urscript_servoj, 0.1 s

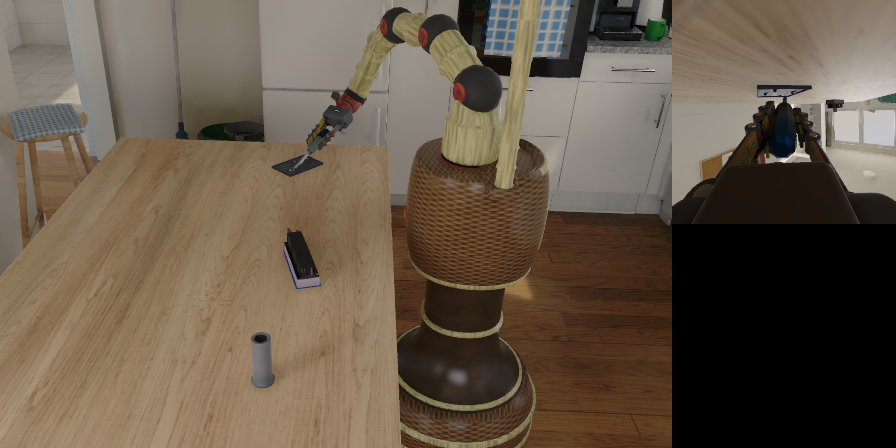R joints 62 64 21 59 52 92 29, 492 -394 54, 45 83 -34, -88 48 0, 29. Torso joints 211. Base. Camera 330 1735 944, 4 -87 -49, -100 -5 1
servoj([1.0762, 1.1086, 0.3710, 1.0319, 0.9099, 1.5975, 0.5091])
rq_move(200)
set_torso([0.211])
set_base([0.000, 0.000, 0.0000])

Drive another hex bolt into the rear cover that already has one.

servoj([1.0815, 1.1178, 0.3622, 1.0186, 0.9075, 1.6085, 0.5163])
rq_move(227)
set_base([0.000, 0.000, -0.0002])
